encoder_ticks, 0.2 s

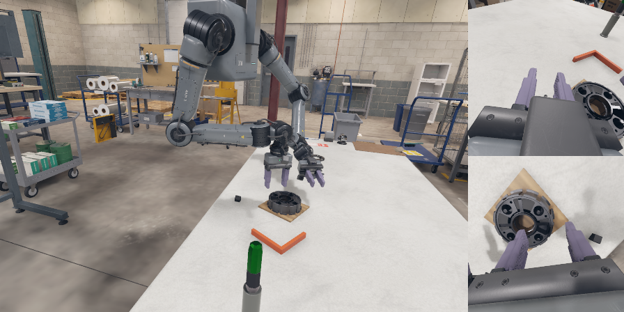R joints -20 4 -19 117 -19 -98 -93, 283 -120 117, 0 0 -100, -76 -65 0, 60. L joints 40 33 -110 83 31 7 51, 425 -8 107, 48 -83 -27, -87 -50 -1, 31. Torso joints 556. Base. Camera 508 -1004 549, -39 85 -34, 90 43 4
1823,2098,1832,3382,1832,938,992,60,2506,2424,796,2991,2405,2130,2628,31,556,0,0,2048

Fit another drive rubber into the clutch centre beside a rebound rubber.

1803,2091,1876,3397,1842,933,983,56,2506,2424,796,2991,2405,2130,2628,31,556,0,0,2048
